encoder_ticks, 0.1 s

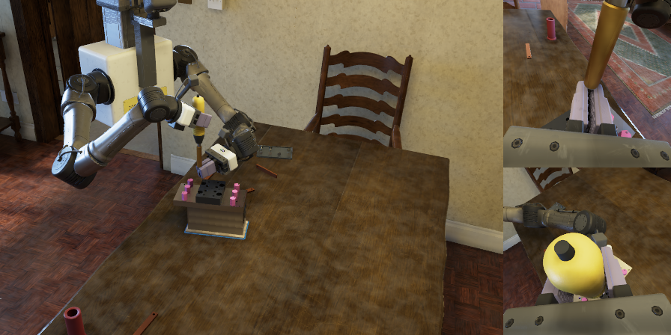R joints 69 40 -33 97 -72 79 -27, 553 -174 405, 16 87 -47, 98 -18 0, 35. L joints 58 1 -49 73 103 -60 125, 554 -174 226, -17 -96 -23, -98 17 -1, 5. Torso joints 492. Base. Camera 1512 -1136 1046, -54 67 -51, 77 64 4
2835,2508,1674,3148,1231,2951,1738,35,2704,2060,1491,2878,3219,1368,3466,5,492,0,0,2048

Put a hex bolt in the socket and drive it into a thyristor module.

2836,2508,1673,3147,1232,2952,1739,20,2703,2060,1492,2877,3220,1369,3464,0,492,0,0,2048
